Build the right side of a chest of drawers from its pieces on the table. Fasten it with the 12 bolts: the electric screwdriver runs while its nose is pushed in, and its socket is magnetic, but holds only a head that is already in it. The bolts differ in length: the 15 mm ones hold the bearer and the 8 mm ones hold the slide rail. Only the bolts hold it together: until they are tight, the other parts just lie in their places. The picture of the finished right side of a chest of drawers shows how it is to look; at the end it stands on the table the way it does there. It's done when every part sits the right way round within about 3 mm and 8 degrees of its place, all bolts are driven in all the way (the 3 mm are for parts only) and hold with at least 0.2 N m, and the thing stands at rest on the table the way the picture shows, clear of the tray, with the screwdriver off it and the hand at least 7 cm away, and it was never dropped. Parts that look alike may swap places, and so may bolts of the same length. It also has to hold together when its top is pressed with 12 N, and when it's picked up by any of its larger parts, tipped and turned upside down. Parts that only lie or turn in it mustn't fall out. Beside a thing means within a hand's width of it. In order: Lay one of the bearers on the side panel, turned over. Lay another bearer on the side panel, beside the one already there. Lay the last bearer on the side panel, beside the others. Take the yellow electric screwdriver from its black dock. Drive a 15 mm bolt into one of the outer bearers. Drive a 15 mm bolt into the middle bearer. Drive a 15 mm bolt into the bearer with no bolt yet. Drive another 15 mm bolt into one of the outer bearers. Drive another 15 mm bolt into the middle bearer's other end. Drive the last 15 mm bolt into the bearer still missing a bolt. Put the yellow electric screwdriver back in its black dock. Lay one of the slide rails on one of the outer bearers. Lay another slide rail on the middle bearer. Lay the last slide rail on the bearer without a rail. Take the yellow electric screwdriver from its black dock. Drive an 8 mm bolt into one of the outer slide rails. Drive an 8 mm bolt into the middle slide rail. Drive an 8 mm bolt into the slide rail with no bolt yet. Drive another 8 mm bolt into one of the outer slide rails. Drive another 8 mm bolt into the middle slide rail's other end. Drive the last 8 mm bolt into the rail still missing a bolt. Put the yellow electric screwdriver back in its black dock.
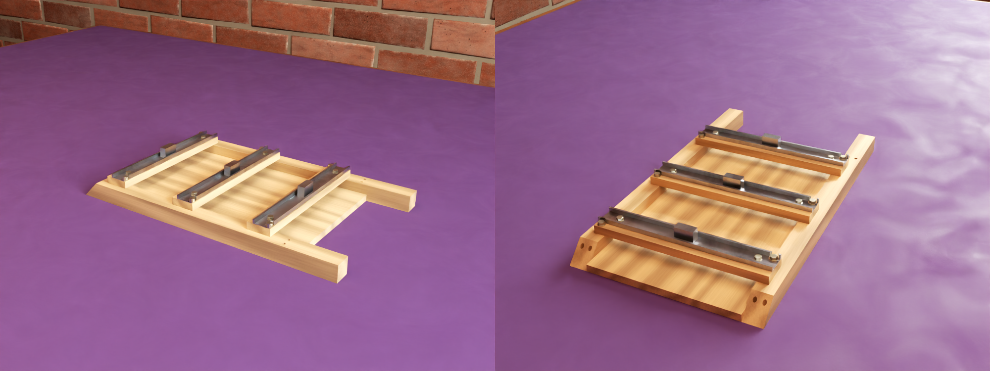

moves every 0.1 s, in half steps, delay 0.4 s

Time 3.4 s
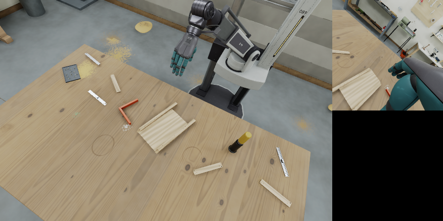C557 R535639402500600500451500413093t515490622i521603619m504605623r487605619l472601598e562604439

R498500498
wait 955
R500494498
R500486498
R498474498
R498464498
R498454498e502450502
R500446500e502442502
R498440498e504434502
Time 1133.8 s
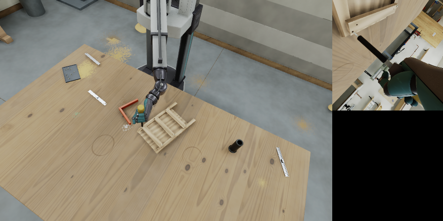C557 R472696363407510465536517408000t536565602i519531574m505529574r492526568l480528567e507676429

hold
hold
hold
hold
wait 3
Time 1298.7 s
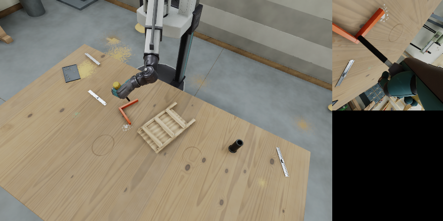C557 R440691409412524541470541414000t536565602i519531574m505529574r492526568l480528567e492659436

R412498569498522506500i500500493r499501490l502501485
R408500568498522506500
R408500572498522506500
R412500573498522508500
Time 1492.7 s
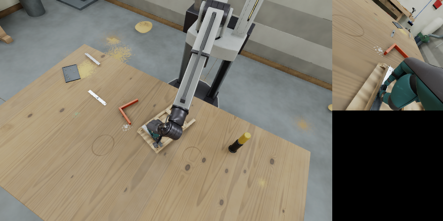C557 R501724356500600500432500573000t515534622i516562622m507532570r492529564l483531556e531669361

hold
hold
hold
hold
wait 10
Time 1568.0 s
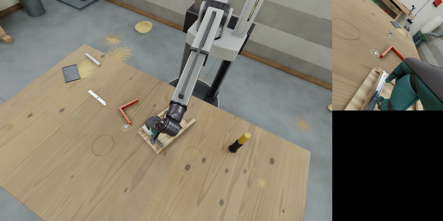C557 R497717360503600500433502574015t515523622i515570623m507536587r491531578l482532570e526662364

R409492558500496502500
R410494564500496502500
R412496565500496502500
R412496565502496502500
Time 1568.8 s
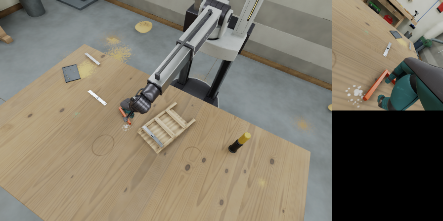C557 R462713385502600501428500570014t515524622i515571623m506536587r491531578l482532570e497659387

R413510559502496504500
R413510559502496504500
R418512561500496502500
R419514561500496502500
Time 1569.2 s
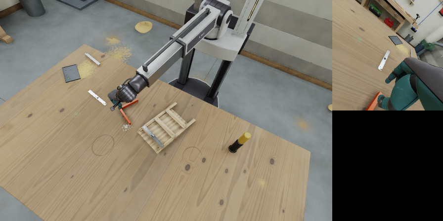C557 R443714398501600501426500567014t515524622i515571623m506536587r491531578l482532570e483660400

R425516555500496504500
R427518550500496504500
R437516544500496502500
R446516537
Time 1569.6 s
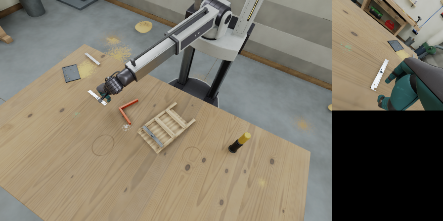C557 R426716411500600502424498565014t515524622i515571623m506536587r491531578l482532570e468662411

R469510522500498502500
hold
R500500500
hold
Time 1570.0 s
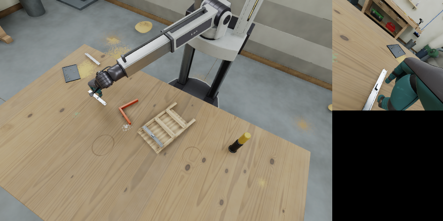C557 R412720421499600502423498563014t515524622i515571623m506536587r491531578l482532570e456666419

hold
hold
hold
hold
hold
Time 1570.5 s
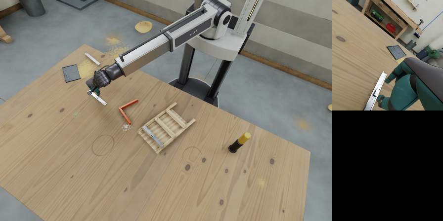C557 R411720422498600502422497563014t515524622i515571623m506536587r491531578l482532570e456666420

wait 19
R498508500
R496524502
R496538504
R496542502
R498534500
R500518500
R500504500
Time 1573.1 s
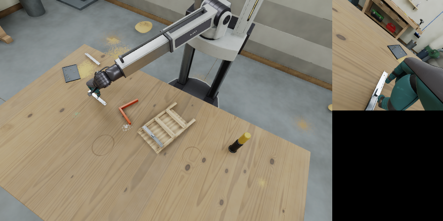C557 R410725422498600502422497563014t515524622i515571623m506536587r491531578l482532570e455670421

hold
hold
hold
hold
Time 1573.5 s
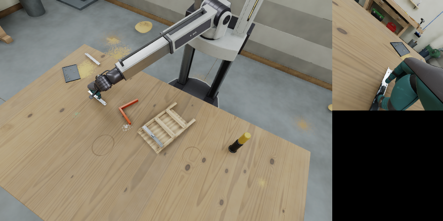C557 R410729422498600502422497563014t515524622i515571623m506536587r491531578l482532570e455674421

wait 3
R498504500
R498506500
R498506500
R500506498
R500506498
hold
R500504500
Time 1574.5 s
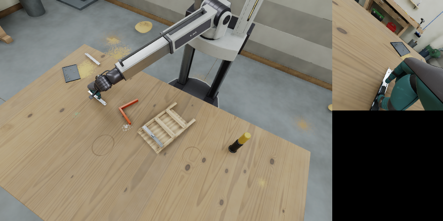C557 R410730423498600502422497563014t515524622i515571623m506536587r491531578l482532570e455675421

R502506500
R500500500
hold
hold
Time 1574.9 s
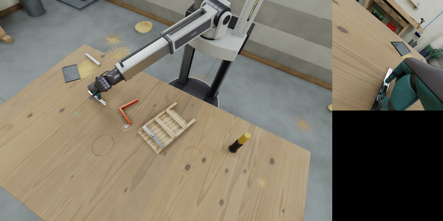C557 R410731422498600502422497563014t515524622i515571623m506536587r491531578l482532570e455676421

hold
hold
hold
hold
hold
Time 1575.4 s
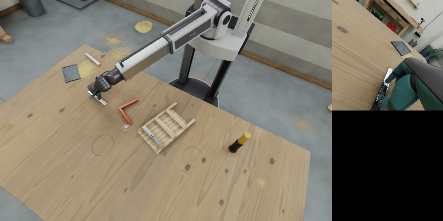C557 R410731422498600502422497563014t515524622i515571623m506536587r491531578l482532570e455676421

Rt499500500
hold
Rt500503500i500496500
Rt500505500i500494499
hold
Rt500504500i501496499
Rt500504500i500501500
Rt500504500
Rt500504500i499503501
R500500500t500499500
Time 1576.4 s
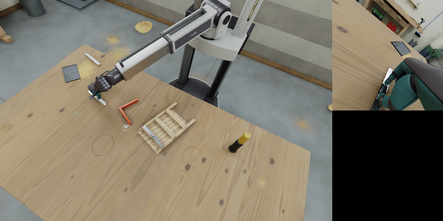C557 R410731422498600502422497563006t515529622i516564622m506536587r491531578l482532570e455676421

Ri500499500
Ri501496500
hold
Ri500498500
Ri500497499
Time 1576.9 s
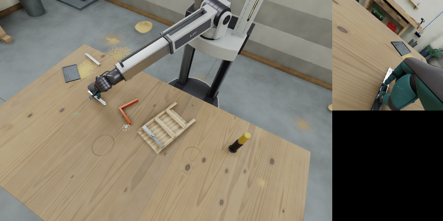C557 R410731423498600502422497563006t515531622i515567623m506536587r491531578l482532570e455676421

Ri500495499
Ri500498500
Rt500504499i500502500r500500499
R500502498t500509498i500498500m500499497r500499496l500500498
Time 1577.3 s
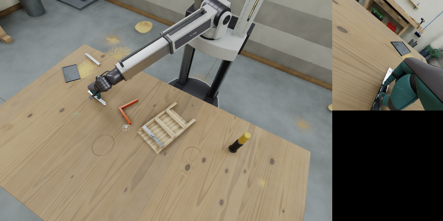C557 R410731423498600502422497563004t515530622i516562622m506536587r491531578l482532570e455676421

Rt501515496i501490498m500498496l501499496
R500502500m500498496r500499496
Rt502513496i502488497m500498496r500499496l502499496
Rm500498496r500499496l501499496
Rt501513496m500499496r500499496
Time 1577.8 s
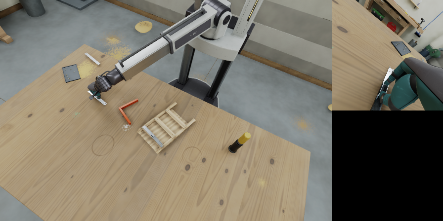C557 R410731422498600502422497563000t515533621i516562622m506535584r491531576l482532568e455676421

Rm500499496r500499496l501499496
Rm500499496r500499496l501500496
Rm501499496r500499496
Rm501499496r500499496l500500498
Rm500499496r500500496l500500498
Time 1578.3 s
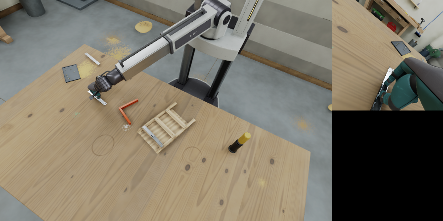C557 R410731422498600502422497563000t515534622i516561622m506533579r492529571l483530562e455676421

Rr500500496
Rm500500497l500501499
Rr500500497
Rm500501498
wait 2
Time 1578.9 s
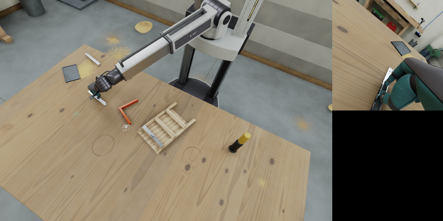C557 R410731422498600502422497563000t515534622i516561622m507532571r492528564l483531557e455676421

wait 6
R500492500
R498474500
R498458500
R500448500t502513496
R502446498
R500446496
R500460496
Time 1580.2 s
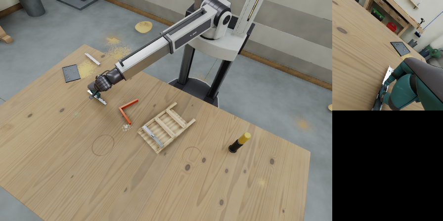C557 R410728423498600502422497563000t515534622i516562622m507532570r492528564l483531557e455672421

R500482496
hold
Ri501489497
hold
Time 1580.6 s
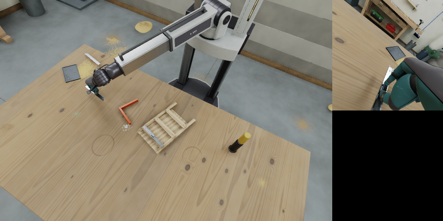C557 R410717422498600502422497563000t515534622i516562622m507532570r492528564l483531557e455663421

Ri502488497
Rt502512496
hold
hold
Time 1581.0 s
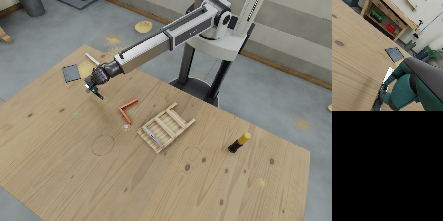C557 R410716422498600502422497563000t515534622i516562622m507532570r492528564l483531557e455662421

hold
hold
hold
hold
hold
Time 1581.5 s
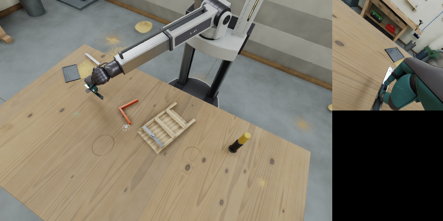C557 R410716422498600502422497563000t515534622i516562622m507532570r492528564l483531557e455662421

hold
hold
hold
hold
hold
hold
hold
hold
hold
hold
hold
hold
hold
hold
hold
hold
Rt502512496
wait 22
R519496491500502500500
R543490477
R564488468500504500500
R578488463
R586488461500504500500
